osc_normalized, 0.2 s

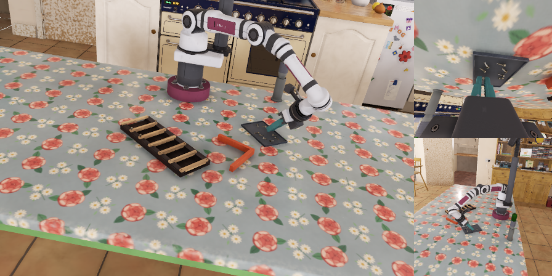R 224 332 26, -50 -42 -76, 62 -78 2, 6. Camera 1395 191 644, -86 -6 -51, -13 98 12

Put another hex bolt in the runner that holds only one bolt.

[0.083, -0.083, 0.067, -0.121, -0.150, -0.125, 0.87]
